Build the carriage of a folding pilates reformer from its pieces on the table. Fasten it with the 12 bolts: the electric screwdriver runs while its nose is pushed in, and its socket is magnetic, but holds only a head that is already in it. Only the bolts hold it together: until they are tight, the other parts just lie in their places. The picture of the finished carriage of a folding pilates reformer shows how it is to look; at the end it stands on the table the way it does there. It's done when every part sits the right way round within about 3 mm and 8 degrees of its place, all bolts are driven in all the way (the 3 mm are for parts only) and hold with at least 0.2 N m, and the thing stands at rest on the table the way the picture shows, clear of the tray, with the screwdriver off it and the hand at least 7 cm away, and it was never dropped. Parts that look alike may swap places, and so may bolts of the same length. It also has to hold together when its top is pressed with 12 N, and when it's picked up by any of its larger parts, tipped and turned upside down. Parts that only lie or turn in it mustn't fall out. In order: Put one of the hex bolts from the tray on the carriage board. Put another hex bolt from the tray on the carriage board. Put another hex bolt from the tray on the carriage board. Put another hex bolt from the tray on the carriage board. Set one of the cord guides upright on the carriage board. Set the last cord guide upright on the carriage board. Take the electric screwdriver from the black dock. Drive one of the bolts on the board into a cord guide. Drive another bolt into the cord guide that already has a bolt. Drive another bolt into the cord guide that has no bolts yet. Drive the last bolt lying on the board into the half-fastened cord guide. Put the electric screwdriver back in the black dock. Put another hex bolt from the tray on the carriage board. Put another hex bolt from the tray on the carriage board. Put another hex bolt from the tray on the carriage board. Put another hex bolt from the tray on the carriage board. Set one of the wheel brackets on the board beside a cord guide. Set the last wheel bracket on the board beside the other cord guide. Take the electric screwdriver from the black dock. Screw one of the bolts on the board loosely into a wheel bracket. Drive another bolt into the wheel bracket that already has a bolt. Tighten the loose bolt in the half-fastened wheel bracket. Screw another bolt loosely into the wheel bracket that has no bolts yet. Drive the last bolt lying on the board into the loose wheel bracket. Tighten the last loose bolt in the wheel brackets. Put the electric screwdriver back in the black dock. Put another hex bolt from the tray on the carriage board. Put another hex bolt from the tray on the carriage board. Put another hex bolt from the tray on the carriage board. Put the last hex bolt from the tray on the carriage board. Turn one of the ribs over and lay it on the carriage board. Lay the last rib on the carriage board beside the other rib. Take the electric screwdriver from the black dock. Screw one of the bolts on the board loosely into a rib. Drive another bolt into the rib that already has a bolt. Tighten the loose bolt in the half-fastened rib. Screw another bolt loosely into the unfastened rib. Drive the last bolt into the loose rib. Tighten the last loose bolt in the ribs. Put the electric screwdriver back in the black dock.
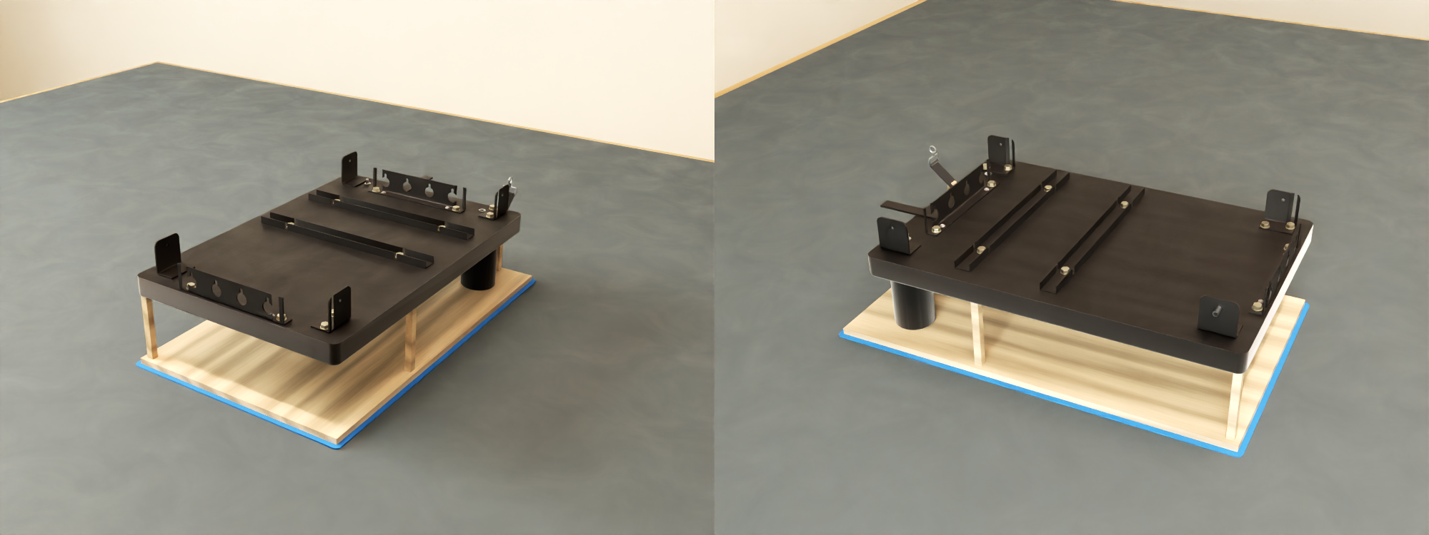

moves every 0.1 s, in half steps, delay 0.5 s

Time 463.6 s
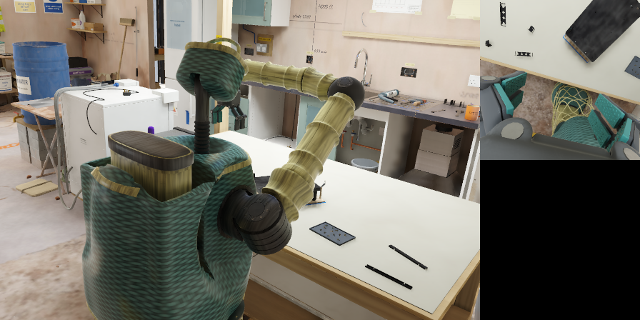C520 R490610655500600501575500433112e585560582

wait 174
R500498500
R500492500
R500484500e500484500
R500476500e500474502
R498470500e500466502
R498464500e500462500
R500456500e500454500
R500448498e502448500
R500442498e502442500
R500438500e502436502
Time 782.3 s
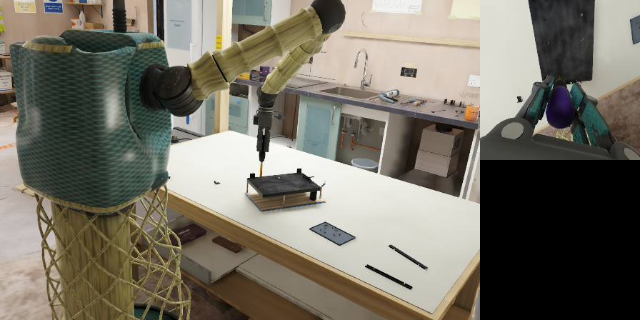C520 R532636679498600495490495401032e566501595

R592498501490540504500
R588498503490540504500e508518504
R578500503492536502500
R564502503494528502500
R544502501494520502500
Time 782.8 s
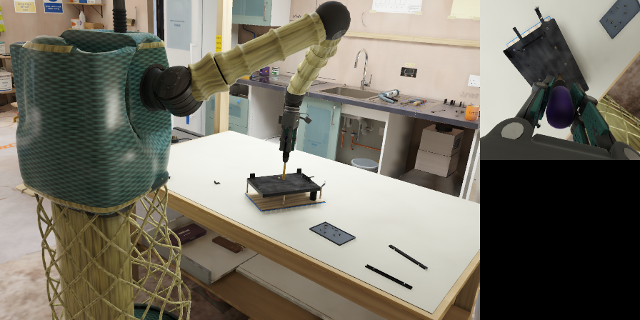C520 R558636679492599487450485415032e570506591

R524504500496512500500
R510502502
hold
hold
hold
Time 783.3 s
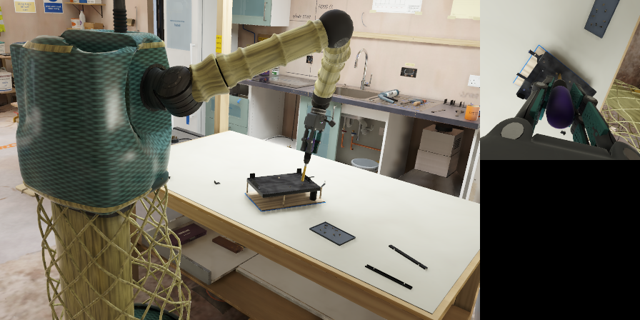C520 R580637679482597484426476437032e572512592

R498498500500502500500
hold
R498498500500500500500
hold
hold
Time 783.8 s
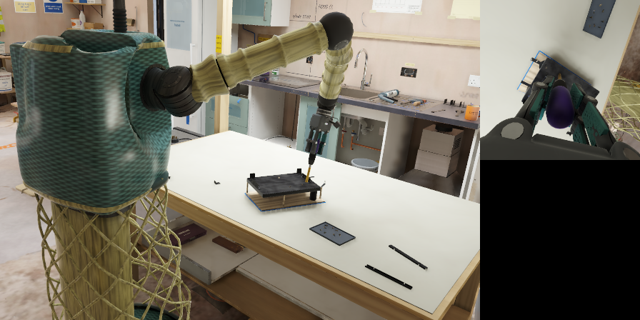C520 R582637679482597483424475440032e572512593

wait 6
R496498496504500500500
R494498490510500500500
R492498480516502498500
R488498472522502498500e505504418
R486500468528502498500
R484500468528502498500
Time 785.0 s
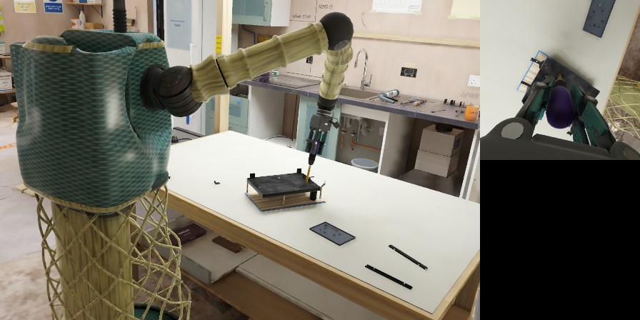C520 R582638679482597484424476440032e572512592

R486502470524502498500
R490504476520502498500
R492506486512500500500
R494506494504500500500
R498502500502500500500
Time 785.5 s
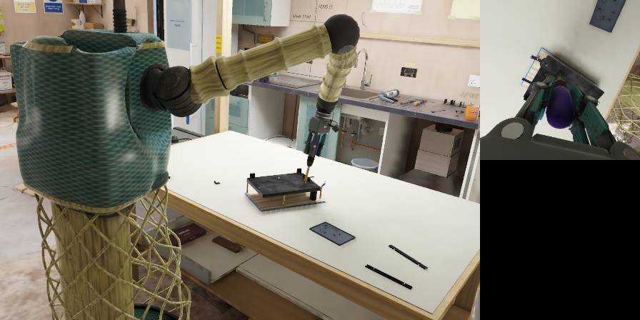C520 R579638673484599504423490438032e574516568

R498498502
hold
hold
hold
hold
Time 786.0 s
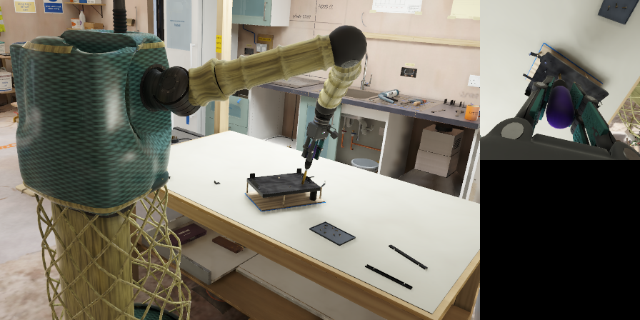C520 R577640668485597517422499437032e574521557

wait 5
R498498500
R498500500
R498502500
R498502500
hold
hold
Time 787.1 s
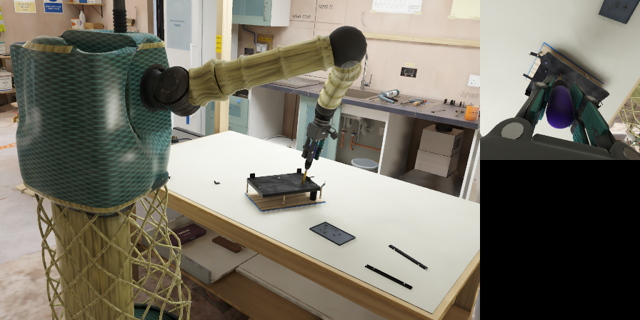C520 R577640668485597517422499437032e574521557

hold
hold
R498500502
R496500502
R496500502
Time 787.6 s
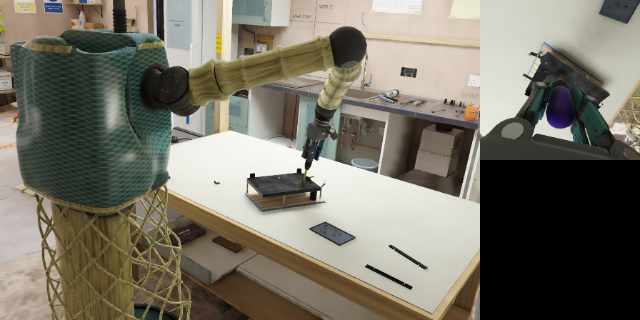C520 R577641668485597517422499437032e574521557

R496500502
R494498506498494496500
R488498514494480490500
R482496518492472486500
R482496520490468486500
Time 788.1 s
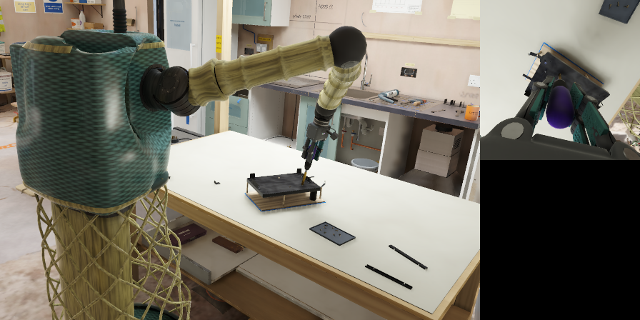C520 R577641669485597517422499437032e574521558

R482498520490468486500
R484498518490468488500
R488500514492468492500
R494500506496466496500
R498500500500464500500
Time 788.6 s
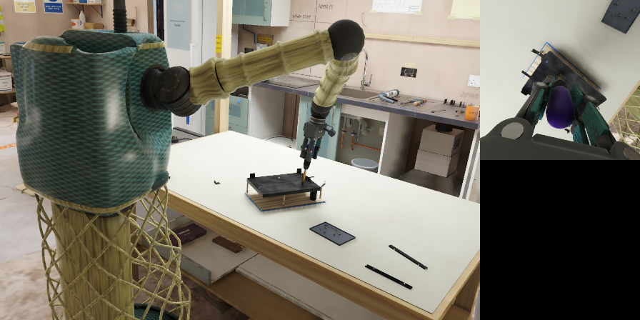C520 R575641671491599509433501426032e573514569

R500500498502462502500
R500500500502462500500
R498500502500464500500
R498500502500464500500
R498500500502464500500
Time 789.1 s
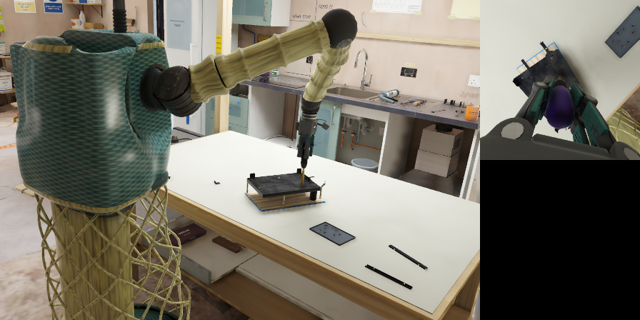C520 R572640675499600499460499408032e572511579

R498498500502464500500
R498500500502464500500
R498500502502462500500
R498500502502462500500
R500498502500464502500
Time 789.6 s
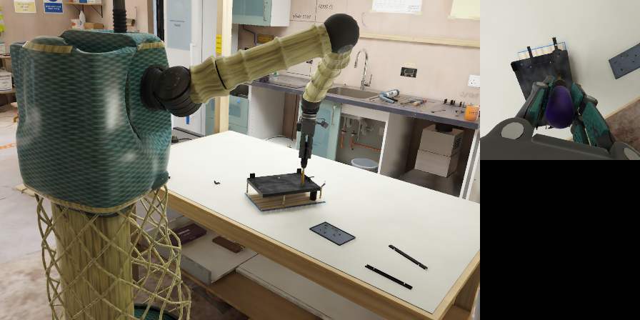C520 R572640675499600498495498400032e573514577

R500498500502464502500
R498500500502464500500
R498500500502464500500
R498500502502462500500
R498500502500462500500
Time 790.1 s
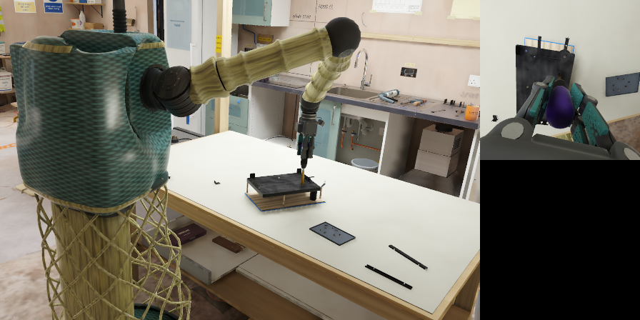C520 R572640675499600498531498405032e574516576

R498500500502472500500
hold
hold
R500500502500500502500
hold
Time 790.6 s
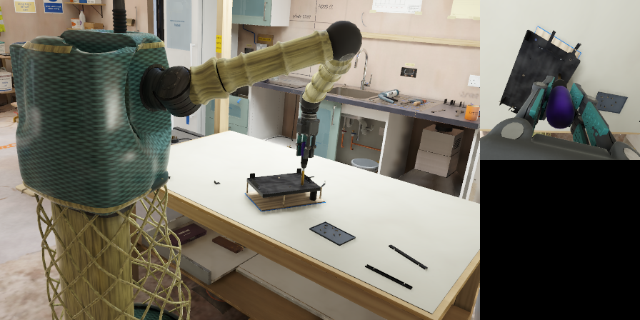C520 R572640675500600497562498422032e575518575

hold
Re512538476
R498500500502500500500
hold
R498498500
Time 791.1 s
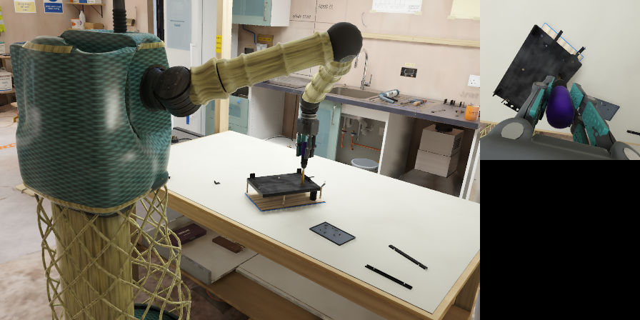C520 R572640675499600497569499427032e575519574

hold
R498496500
R498494500
R498490500
R498488500
